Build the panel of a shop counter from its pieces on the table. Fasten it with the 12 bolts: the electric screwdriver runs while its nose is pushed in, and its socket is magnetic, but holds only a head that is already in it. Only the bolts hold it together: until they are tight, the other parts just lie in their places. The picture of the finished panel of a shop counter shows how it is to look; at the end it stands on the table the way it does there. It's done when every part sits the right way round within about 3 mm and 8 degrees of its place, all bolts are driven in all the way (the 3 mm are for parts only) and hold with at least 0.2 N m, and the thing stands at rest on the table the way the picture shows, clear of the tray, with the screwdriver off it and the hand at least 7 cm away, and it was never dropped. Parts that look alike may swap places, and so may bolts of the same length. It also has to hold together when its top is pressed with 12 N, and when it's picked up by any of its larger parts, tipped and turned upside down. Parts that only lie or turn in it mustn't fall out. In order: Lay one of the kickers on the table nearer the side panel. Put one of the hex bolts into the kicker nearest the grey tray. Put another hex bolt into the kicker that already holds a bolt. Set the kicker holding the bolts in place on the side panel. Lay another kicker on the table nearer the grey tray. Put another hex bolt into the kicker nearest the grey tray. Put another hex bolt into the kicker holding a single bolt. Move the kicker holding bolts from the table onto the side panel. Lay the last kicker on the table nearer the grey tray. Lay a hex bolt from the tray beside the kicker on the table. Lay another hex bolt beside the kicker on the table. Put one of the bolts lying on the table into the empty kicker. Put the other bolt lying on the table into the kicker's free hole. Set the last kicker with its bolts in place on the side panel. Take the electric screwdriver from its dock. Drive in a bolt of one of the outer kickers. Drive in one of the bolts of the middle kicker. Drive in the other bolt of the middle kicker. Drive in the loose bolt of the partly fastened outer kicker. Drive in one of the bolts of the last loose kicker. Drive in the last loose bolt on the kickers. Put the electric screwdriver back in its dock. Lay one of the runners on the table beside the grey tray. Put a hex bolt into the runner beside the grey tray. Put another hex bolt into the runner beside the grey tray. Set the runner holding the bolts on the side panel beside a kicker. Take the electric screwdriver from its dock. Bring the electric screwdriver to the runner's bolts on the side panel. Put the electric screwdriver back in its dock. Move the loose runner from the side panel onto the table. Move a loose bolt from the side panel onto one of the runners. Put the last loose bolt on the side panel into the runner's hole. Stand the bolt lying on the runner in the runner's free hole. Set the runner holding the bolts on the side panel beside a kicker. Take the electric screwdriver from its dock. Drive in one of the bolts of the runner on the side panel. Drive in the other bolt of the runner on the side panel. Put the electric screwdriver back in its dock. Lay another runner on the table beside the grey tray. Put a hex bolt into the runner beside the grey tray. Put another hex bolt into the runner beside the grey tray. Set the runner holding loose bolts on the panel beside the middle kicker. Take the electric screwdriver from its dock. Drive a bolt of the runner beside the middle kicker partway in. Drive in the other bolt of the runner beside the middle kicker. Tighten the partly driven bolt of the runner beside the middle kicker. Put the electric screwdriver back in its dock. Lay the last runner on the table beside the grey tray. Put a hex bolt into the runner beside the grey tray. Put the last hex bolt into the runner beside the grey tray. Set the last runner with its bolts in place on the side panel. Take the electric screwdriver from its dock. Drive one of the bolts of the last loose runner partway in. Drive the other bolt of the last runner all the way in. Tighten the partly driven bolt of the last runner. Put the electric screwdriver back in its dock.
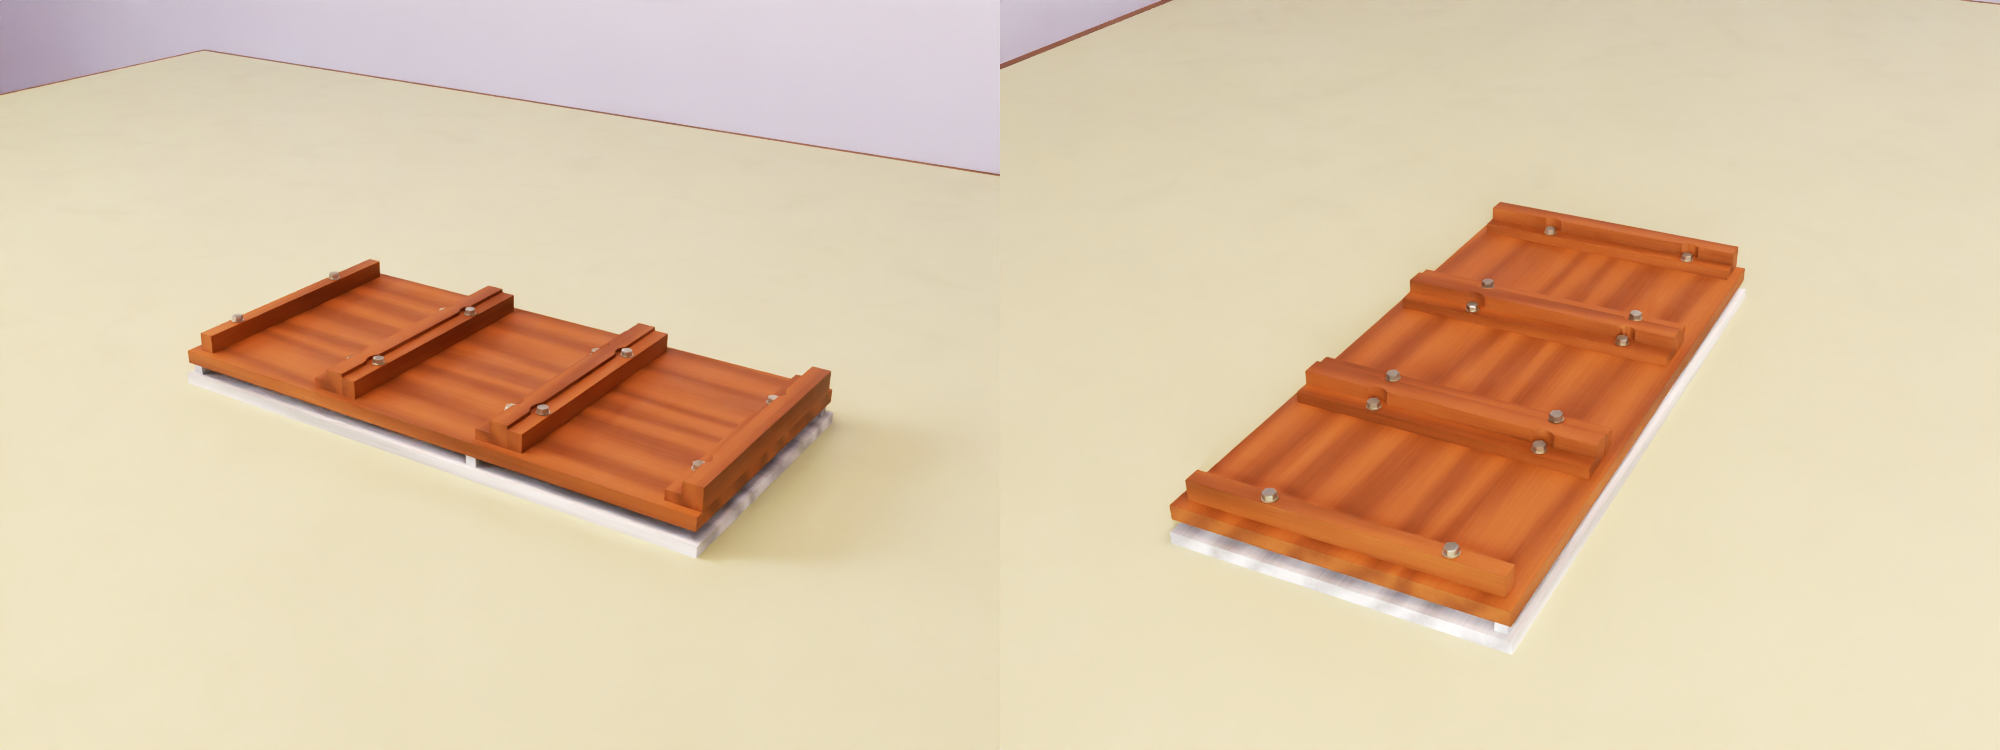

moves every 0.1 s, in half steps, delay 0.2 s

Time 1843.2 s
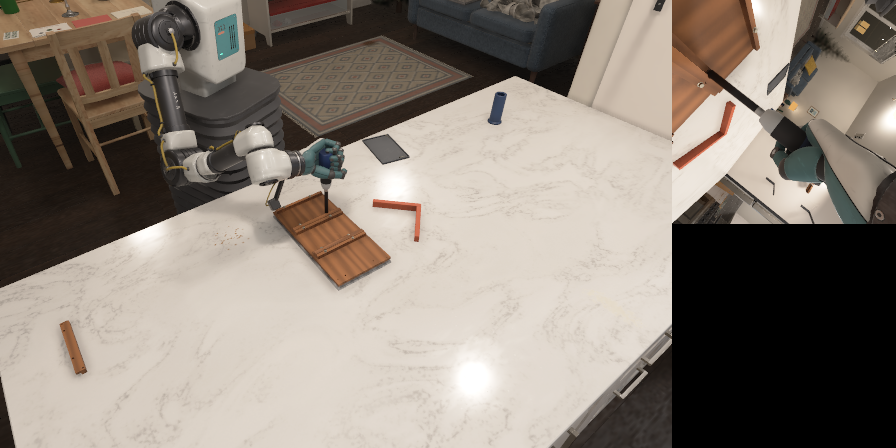C542 R507665483598516493505515599000t536565602i520536572m505535571r491531567l476537554e397676504

hold
hold
hold
hold
Rr499511482
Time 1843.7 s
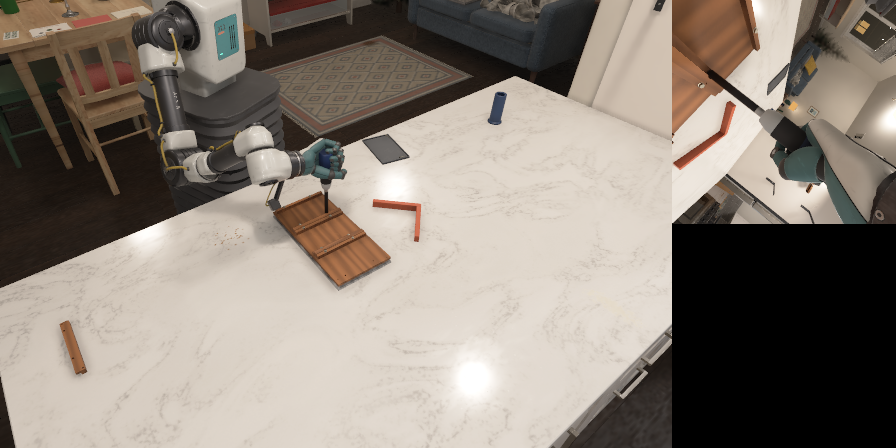C542 R507665483598516493505515599000t536565602i520536572m505535571r491531567l476537554e397676504

hold
hold
R501506502
hold
R502508504
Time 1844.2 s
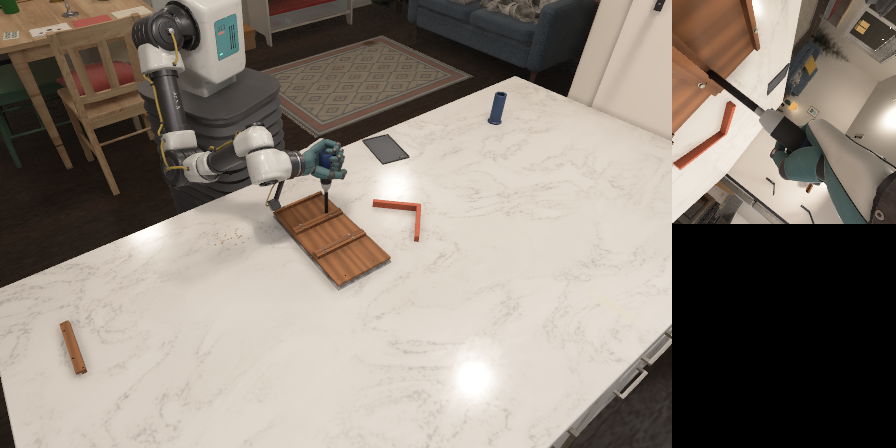C542 R507665483598516493505515599000t536565602i520536572m505535571r491531567l476537554e397676504

hold
hold
R501506502m499509481
hold
hold
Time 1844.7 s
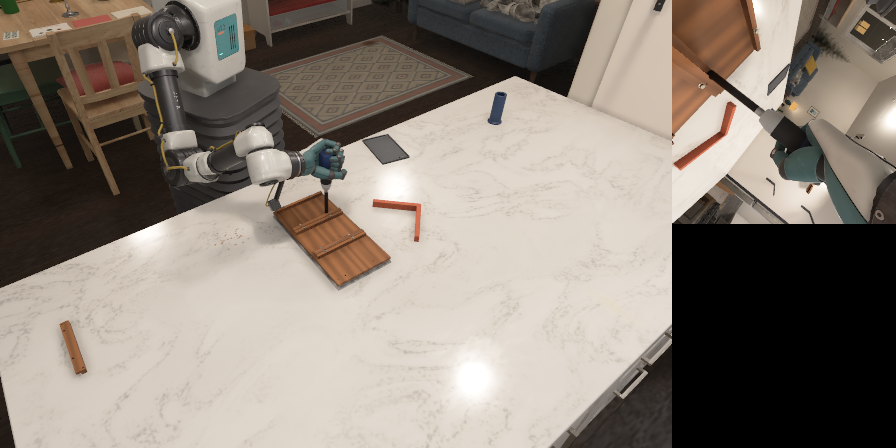C542 R507665483598516493505516599000t536565602i520536572m505535571r491531567l476537554e397677504

R501508502
hold
Rl505502500
R501506502
hold
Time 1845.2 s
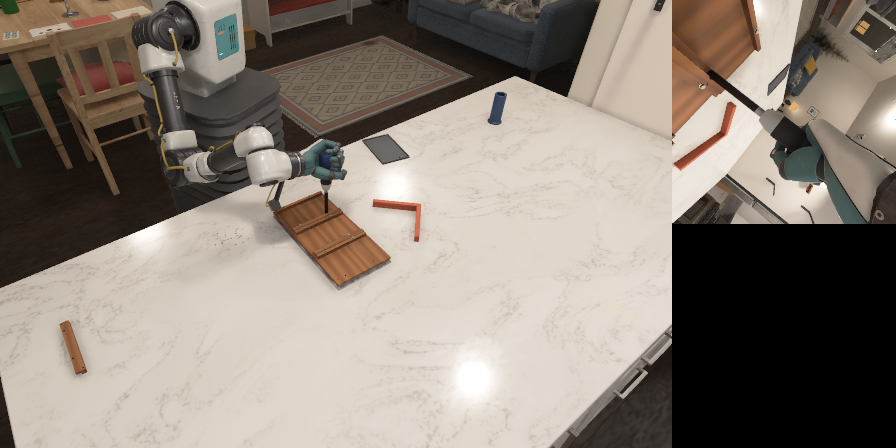C542 R507665483598516493505515599000t536565602i520536572m505535571r491531567l476537554e397677504

hold
R501508502
hold
R501508502
R501506502
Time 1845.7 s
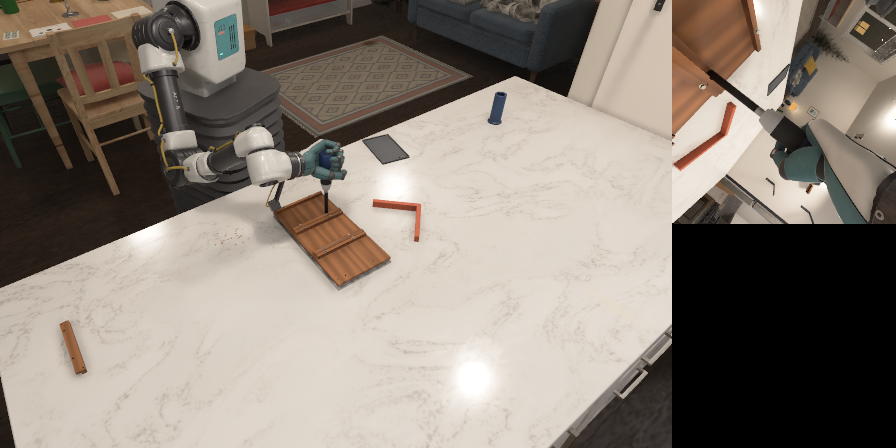C542 R507665483599516493504515599000t536565602i520536572m505535571r491531567l476537554e397676504

hold
R501508502
hold
hold
hold
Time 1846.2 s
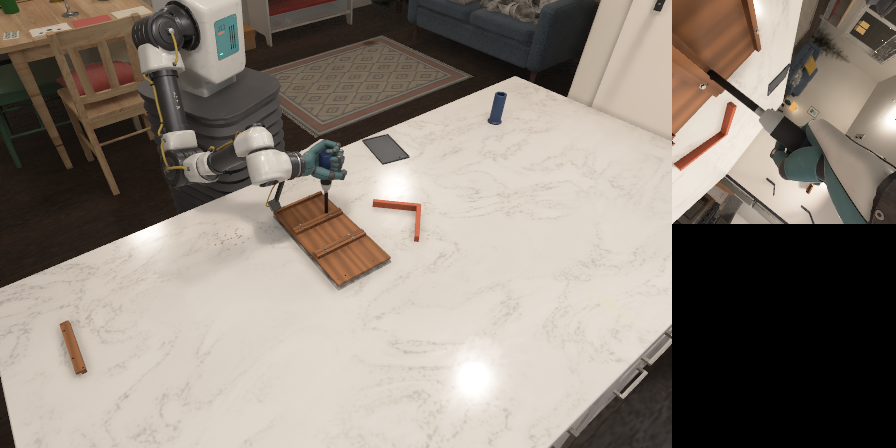C542 R507665483598516493504515599000t536565602i520536572m505535571r491531567l476537554e397677504

hold
hold
Rl505501500
hold
hold
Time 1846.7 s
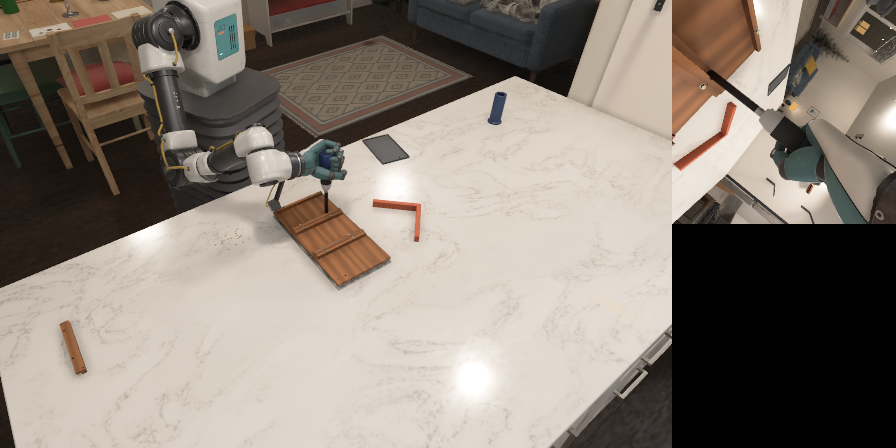C542 R507665483598516493505516599000t536565602i520536572m505535571r491531567l476537554e397677504

Ri502509481
R501506502
R501502502
R501498502m500510482
R502496504
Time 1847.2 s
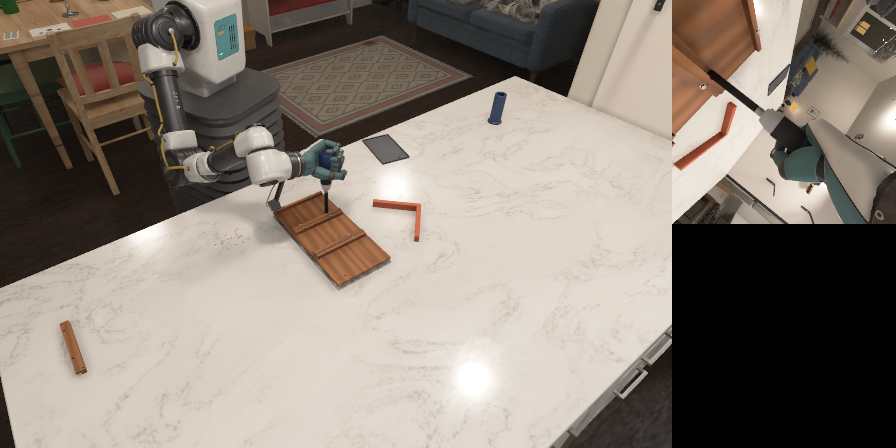C542 R507665483598516493504516599000t536565602i520536572m505535571r491531567l476537554e397677504

R502496504
Ri501509481
hold
R501504502
R499508503
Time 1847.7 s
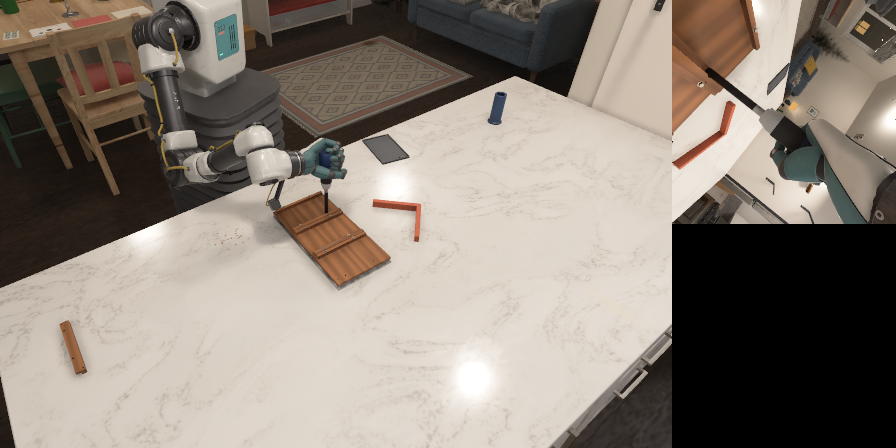C542 R507665483598516493505516599000t536565602i520536572m506535571r491531567l476537554e397676504

R499510503
R502512504501500497500
Ri500509480m499509482r498511482
hold
R501508502
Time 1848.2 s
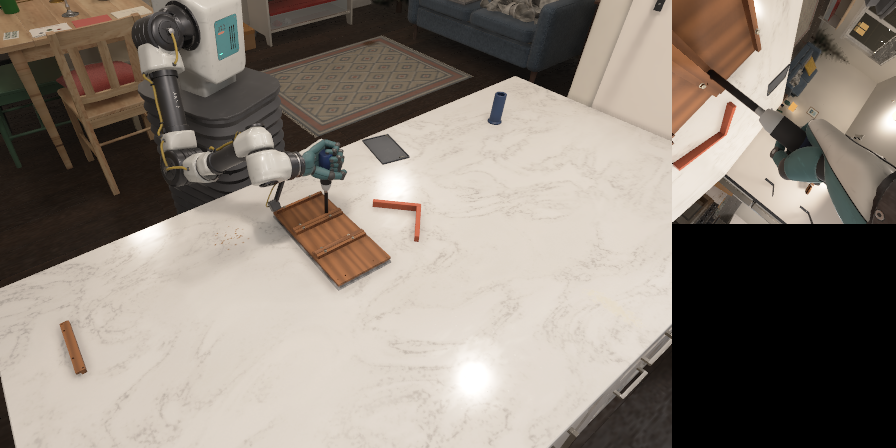C542 R507665483599516494504515599000t536565602i520536572m506535571r491531567l476537554e397676504

hold
hold
hold
Ri501509481
hold
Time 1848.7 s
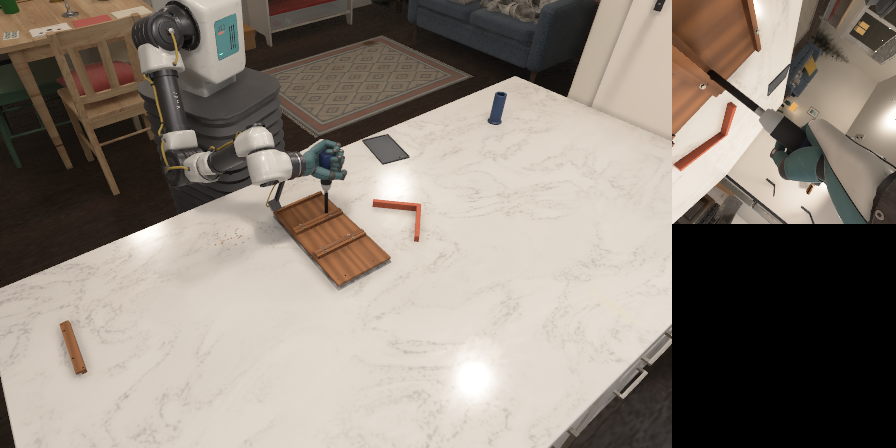C542 R507666483598516493504515599000t536565602i520536571m506535571r491530567l476537554e397676504

hold
hold
hold
hold
hold
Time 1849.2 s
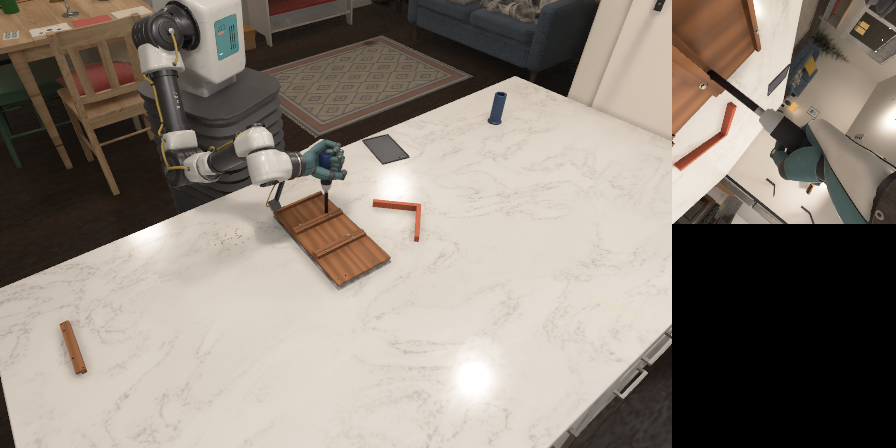C542 R507666483598516493504515599000t536565602i520536571m506535571r491530567l476537554e397676504

Rl504502500
hold
hold
R499504503
R499500503500500496500
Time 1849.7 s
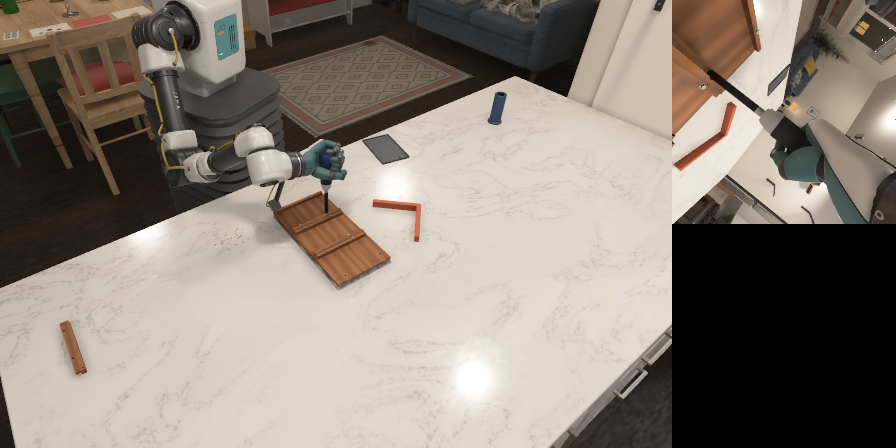C542 R507666483598516493504515599000t536565602i520536571m505535571r491531567l476537554e397677504

R495496509494500492500
R489494518488500488500r499511482
R479494530481500482500
R473496537475500479500
R469498543469500477500
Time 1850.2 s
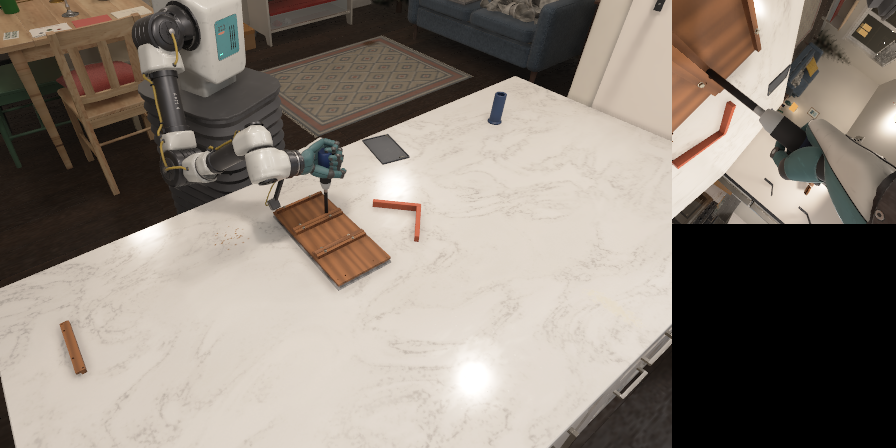C542 R506664485599512493505520598000t536565602i520536572m505535571r491531567l476537554e394678505

R472502544469500477500
R476506542470500479500
R480506538474500481500
R487502528482500484500
R494494516490498489500
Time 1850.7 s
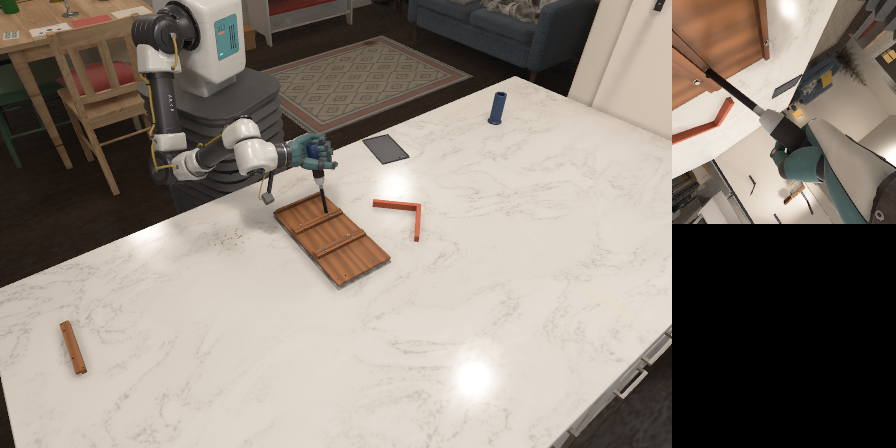C542 R499663494599493492510542590000t536565602i520536571m505535571r491530567l476537554e384683513

R499490507
R502486504
R502488504499500498500l504501500
hold
hold
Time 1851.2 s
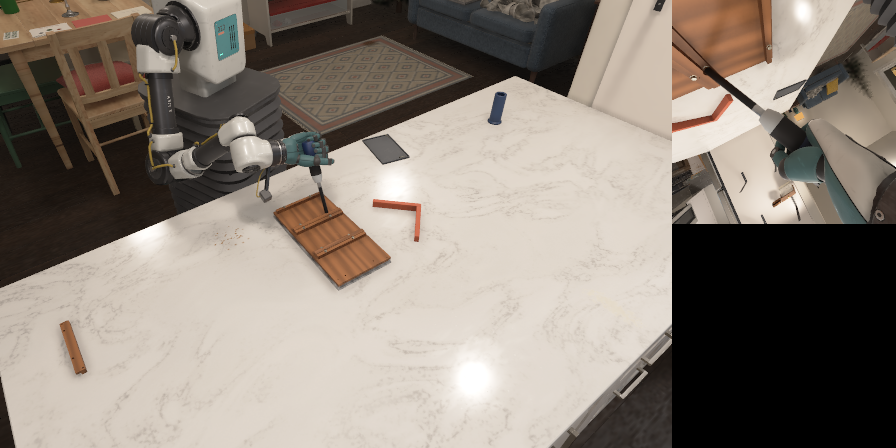C542 R498662497599487493512547588000t536565602i520536571m505535571r491530567l476537554e382683515

hold
hold
Rl504501501
Rm499510482
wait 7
R499494503
R498488501
R497482495502500504500
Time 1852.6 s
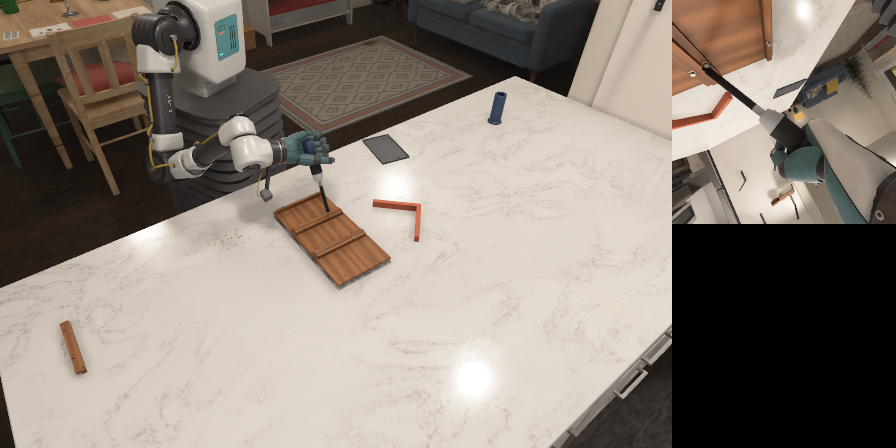C542 R498662497599487493512547588000t536565602i520536571m505535571r491530567l476537554e382683515

R495474485505500506500
R492470468510500513500
R486470451517500518500
R482476438524500522500
R480490432528500522500
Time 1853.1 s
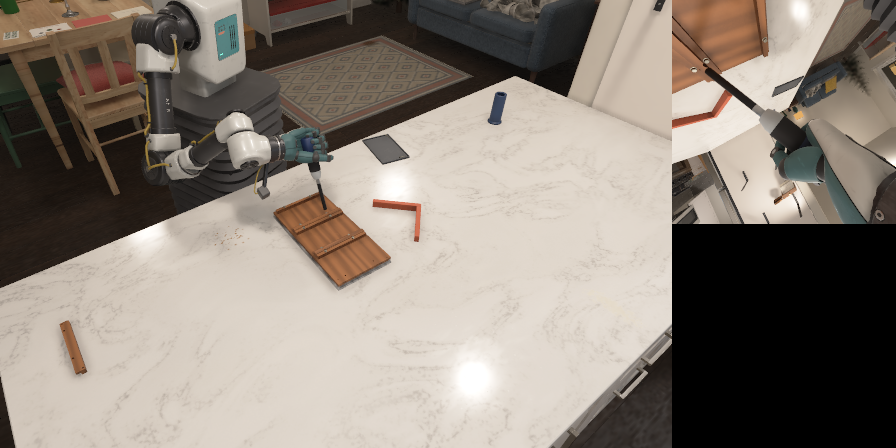C542 R496658492599493492510543590000t536565602i520536571m505535571r491530567l476537554e380678504

R480500432530500521500
R482506438528500518500
R485508449524502513500
R488508466518502509500
R492506482
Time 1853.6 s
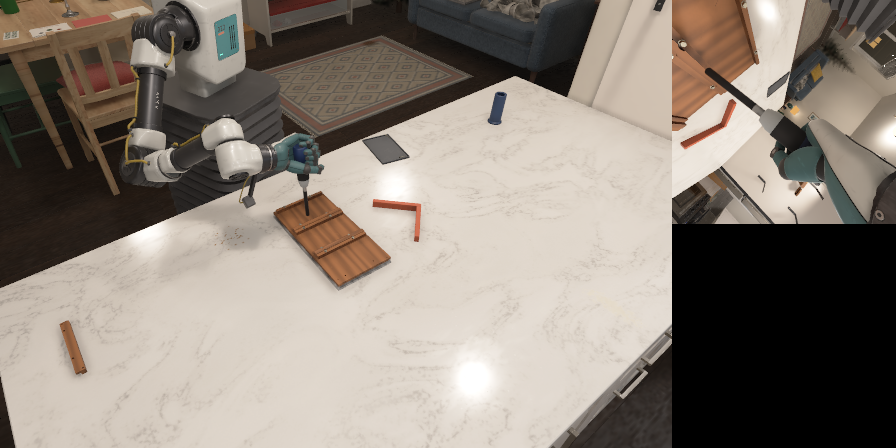C542 R492658475599512493505520598000t536565602i520536571m505535571r491530567l476537554e376666490

R495500494504500503500
R498498501
hold
hold
Rr498511482
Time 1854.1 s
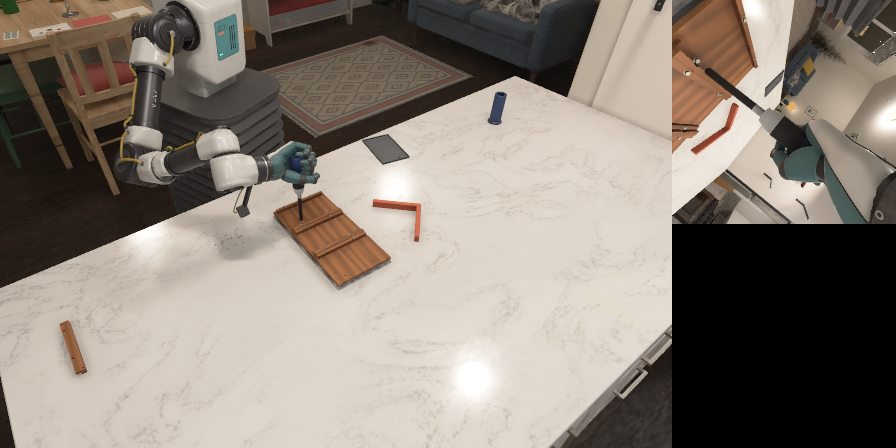C542 R491660472599515493504515599000t536565602i520536571m505535571r491530567l476537554e376665489

hold
hold
hold
hold
Ri502509482
Rl504501502
hold
hold
hold
Rm500510482
Ri501509482
hold
hold
Rt497507496
hold
Rl503500502
Rr499512482
hold
hold
hold
hold
hold
hold
hold
hold
hold
Rm499510483
hold
hold
hold
hold
Rl503500501
Rt498507495
hold
hold
hold
Rt498507496
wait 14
R499498503
R498500501i501509482
R498506501
R498510501
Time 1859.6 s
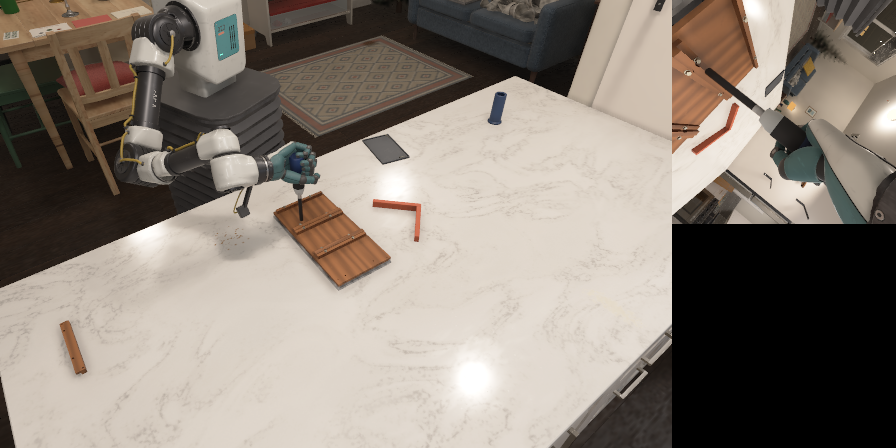C542 R491660472599515493505516599000t536565602i520536572m505535571r491530567l476537554e376665489

R498512501t497507496m500510483
R498508501
R498504501
R498504501
R499504503
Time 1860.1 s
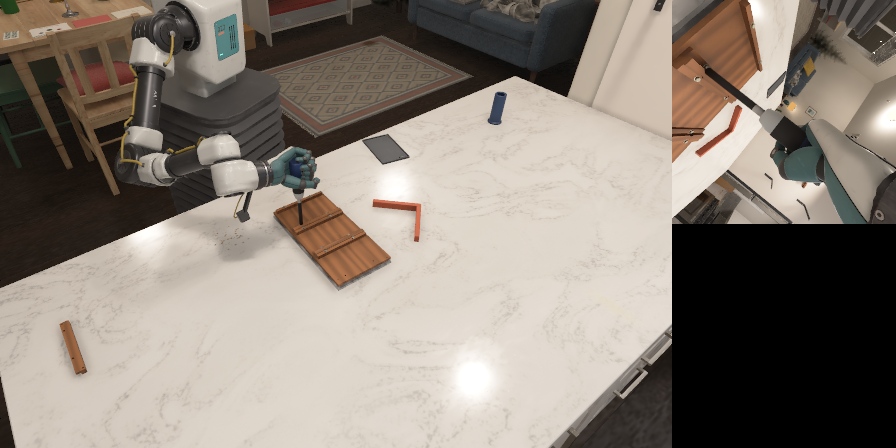C542 R490663471599515493504516599000t536565602i520536572m506535571r491530567l476537554e376666490

R499504503
hold
hold
hold
hold
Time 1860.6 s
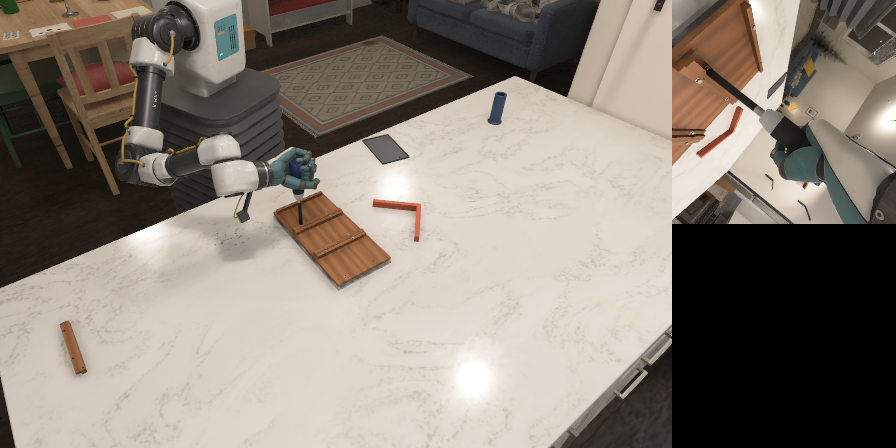C542 R490663471599515493504515599000t536565602i520536572m506535571r491530567l476537554e376666490

Rl504501502
hold
hold
hold
Rt498507496
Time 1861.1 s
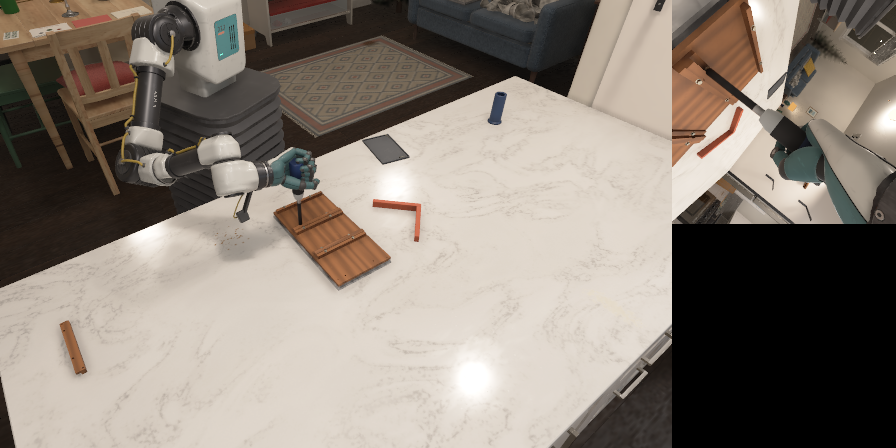C542 R490663471599516493504515599000t536565602i520536572m506535571r491530567l476537554e376666490

R499502503
R501504502
hold
R501504502
R503504501
